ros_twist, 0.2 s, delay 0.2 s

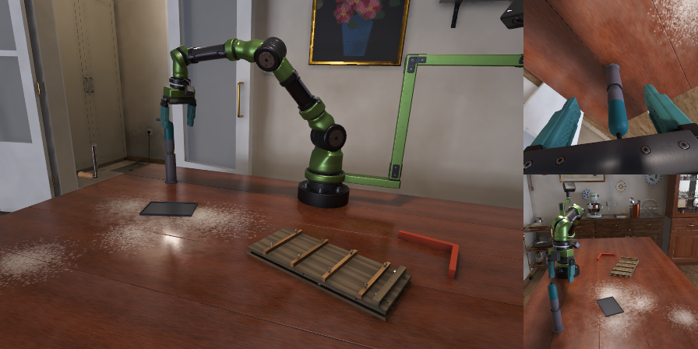R 69 -509 229, -9 -16 -98, 89 -45 0, 88. Camera 1030 119 371, -91 -30 -27, -32 95 3

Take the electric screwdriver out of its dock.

twist: {linear: {x: -0.008, y: -0.032, z: 0.003}, angular: {x: 0.00, y: 0.00, z: 0.00}}
gripper: {position: 0.088}
